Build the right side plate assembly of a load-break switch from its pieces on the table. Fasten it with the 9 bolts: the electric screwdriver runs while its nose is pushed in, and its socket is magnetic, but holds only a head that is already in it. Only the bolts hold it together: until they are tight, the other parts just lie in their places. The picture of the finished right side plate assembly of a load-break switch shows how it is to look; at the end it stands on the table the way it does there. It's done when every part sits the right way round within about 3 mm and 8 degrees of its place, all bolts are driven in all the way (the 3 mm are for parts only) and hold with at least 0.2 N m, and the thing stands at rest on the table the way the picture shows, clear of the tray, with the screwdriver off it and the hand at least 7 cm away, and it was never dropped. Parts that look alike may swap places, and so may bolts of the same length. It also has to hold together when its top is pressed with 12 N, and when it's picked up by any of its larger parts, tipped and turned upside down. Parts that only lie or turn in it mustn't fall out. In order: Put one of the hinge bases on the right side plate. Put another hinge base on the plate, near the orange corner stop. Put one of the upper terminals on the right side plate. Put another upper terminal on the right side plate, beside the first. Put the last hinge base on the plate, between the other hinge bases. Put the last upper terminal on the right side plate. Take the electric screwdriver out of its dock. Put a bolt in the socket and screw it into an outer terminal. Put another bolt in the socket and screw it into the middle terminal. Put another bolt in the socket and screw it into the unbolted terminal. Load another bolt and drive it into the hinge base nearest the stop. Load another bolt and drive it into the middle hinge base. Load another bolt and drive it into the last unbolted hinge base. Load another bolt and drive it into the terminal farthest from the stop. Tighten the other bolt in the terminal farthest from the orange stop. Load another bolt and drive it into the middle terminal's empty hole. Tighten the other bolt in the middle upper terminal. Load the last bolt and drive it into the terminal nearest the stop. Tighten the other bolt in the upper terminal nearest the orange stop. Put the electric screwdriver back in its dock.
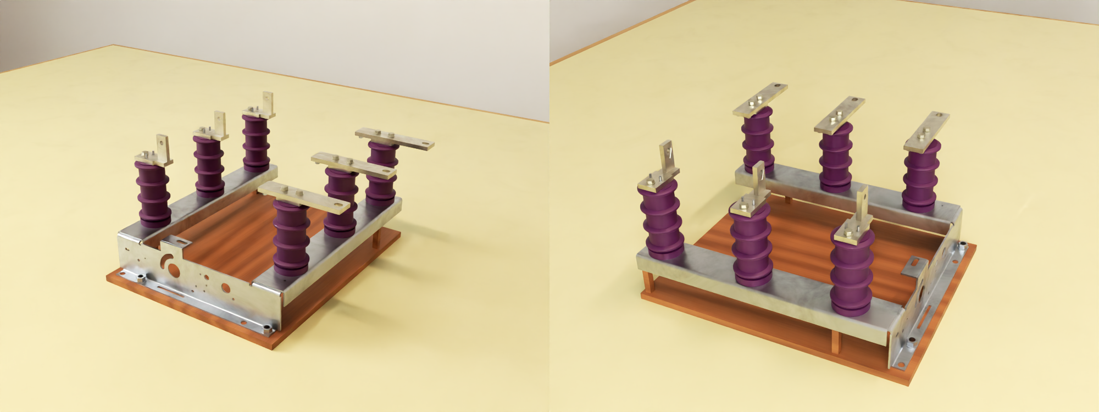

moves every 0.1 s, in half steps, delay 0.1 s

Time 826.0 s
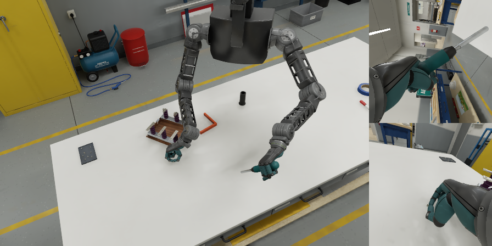C546 R453827491494594467401500517000t518539606i520551608m506544567r490541560e474770593 L566752405512562423588529537000t536438603i520465571m505466571r491469566e638738519

hold
Lm500489486
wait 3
R501498498501498498500 L493500506
R501498498504494493500 L482504513504500501500
R501494496508488490500 L466510523506500501500
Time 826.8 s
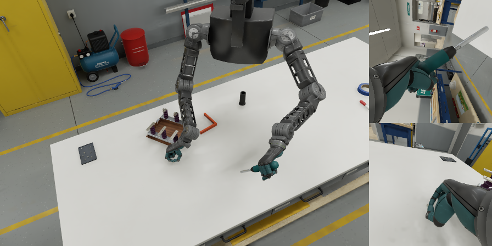C546 R454827491496595468401501516000t518539606i520551608m506544567r490541560e474770593 L565753406512563423588529537000t536438603i520465571m506466571r491469566e638738519

R501492494511484487500 L450514533508500500500
R504492493514480482500 L438518542508500500500
R506492492515476478500 L431518546508500498500i501490486
R504490491515474476500 L426520549508498498500m499489486
R504490491515474476500 L424522552
